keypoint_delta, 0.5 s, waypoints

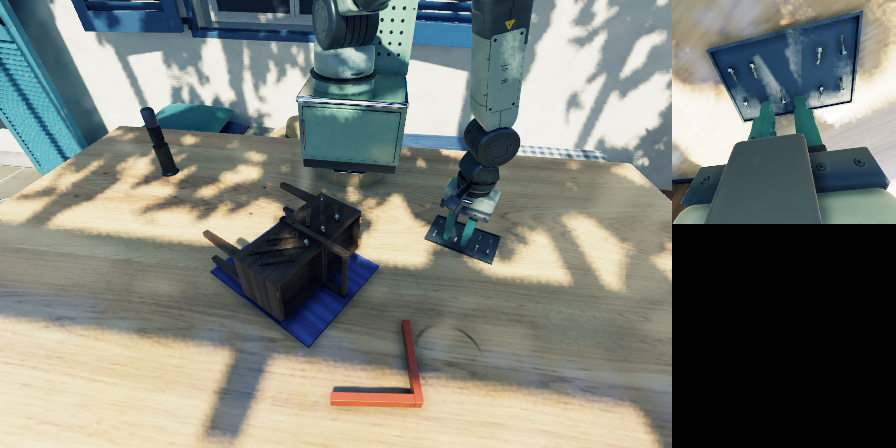R 269 473 503, 0 100 -1, 84 -1 -54, 26. Camera 502, 1 66 75, 100 -1 0

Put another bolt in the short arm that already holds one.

R500513499510501493489501508
